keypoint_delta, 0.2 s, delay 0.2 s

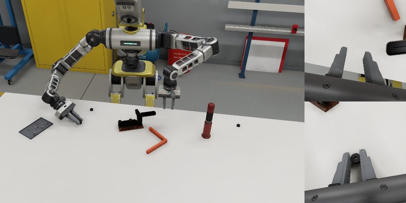R -375 1036 1231, 78 53 -33, -38 0 -92, 18. L 108 943 1253, 0 100 0, -99 0 11, 32. Base. Camera 1055, 1 59 81, 100 -2 0

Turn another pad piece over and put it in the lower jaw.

R518468493465542505472542522 B500500500
